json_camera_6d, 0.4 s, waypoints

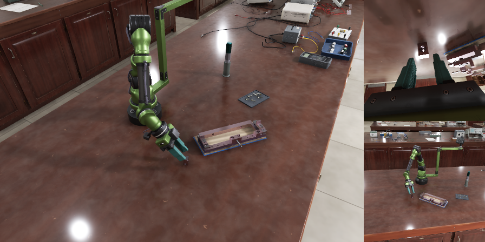R 2 128 1037, 61 69 39, 22 -62 75, 38. Camera 1572, -2 -77 -63
{"arm": {"position": [0.002, 0.128, 1.037], "rotation": [-0.760, 0.376, 0.530, 0.217, -0.622, 0.753], "gripper": 0.038}}

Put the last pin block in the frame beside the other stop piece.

{"arm": {"position": [0.002, 0.155, 1.062], "rotation": [-0.760, 0.375, 0.530, 0.218, -0.622, 0.752], "gripper": 0.038}}
